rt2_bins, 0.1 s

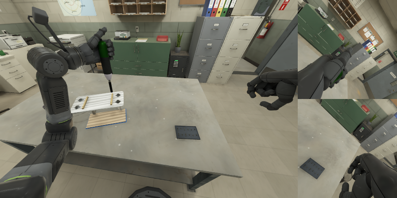R 388 -311 1152, 0 0 -100, 99 14 0, 13, tips 17 27 107, 17 67 108, 7 44 74, -10 40 66, -21 39 59. L 516 182 1280, 39 -92 -4, -92 -40 2, 0, tips 65 -95 79, 21 -47 82, 5 -45 82, -11 -43 81, -29 -52 81. Base. Head 7 38. Camera 104 6 1376, 75 10 -65, 13 -99 -1

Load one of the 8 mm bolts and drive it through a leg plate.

0 128 129 128 128 128 128 220 128 128 128 128 128 128 128 128 128 128 128 128 128 128 128 128 129 128 128 128 128 254 128 128 128 128 128 128 128 128 128 128 128 128 128 128 128 128 128 128 128 128
